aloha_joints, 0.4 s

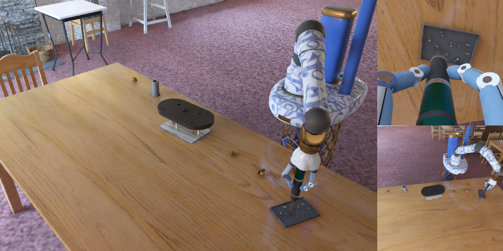R joints -24 53 14 75 -16 56 -96, 535 296 155, -2 -5 -100, -75 66 -2, 22, tips 0 -23 146, 16 8 146, -14 8 146. Torso joints 595. Base. Camera 1389 662 933, -58 -61 -54, -72 69 0
[-0.421, 0.929, 0.252, 1.302, -0.279, 0.983, -1.674, 0.16, 0.000, -0.023, 0.146, 0.016, 0.008, 0.146, -0.014, 0.008, 0.146, 0.595, 0.000, 0.000, 0.000]

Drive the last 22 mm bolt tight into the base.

[-0.381, 0.970, 0.350, 1.243, -0.388, 1.007, -2.065, 0.14, 0.001, 0.008, 0.127, -0.018, -0.015, 0.114, 0.019, -0.012, 0.118, 0.595, 0.000, 0.000, 0.000]
